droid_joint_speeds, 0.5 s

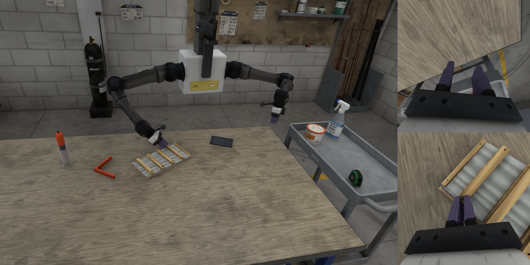R joints 58 80 -90 109 129 -34 98, 417 -341 36, 24 71 -66, 96 -27 5, 6. L joints 75 68 -74 112 85 -94 90, 465 371 169, 0 0 -100, -73 68 0, 39. Torso joints 263. Base. Camera 1700 -562 969, -80 27 -54, 28 96 6

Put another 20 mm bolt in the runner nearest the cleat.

[0.00, 0.00, 0.00, 0.00, 0.01, 0.00, 0.00, 0.85, 0.00, 0.00, 0.00, 0.00, 0.00, 0.00, 0.00, 0.58, 0.000, 0.000, 0.000, 0.000]
